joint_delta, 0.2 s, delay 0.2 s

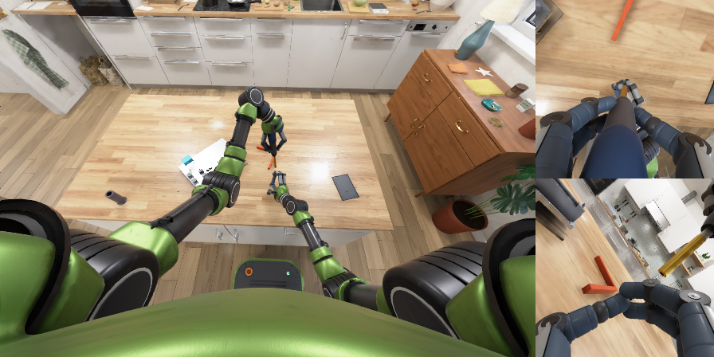R joints -20 -7 85 36 -27 -8, 587 -15 88, 96 29 3, 12 -47 88, 0, tips 0 -4 128, 12 4 130, -12 4 130. L joints -13 40 71 48 -103 127, 624 -6 244, -24 -10 -97, 8 -99 8, 18, tips 0 17 144, 12 -18 146, -12 -20 147. Torso joints 647. Base. Camera 101 2 876, 50 2 -87, 4 -100 0

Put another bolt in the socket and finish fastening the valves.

R500500501500500500500t500503498i500498499m500497499 L508526422535474408485t500473486i500522490m500528487 B500500500
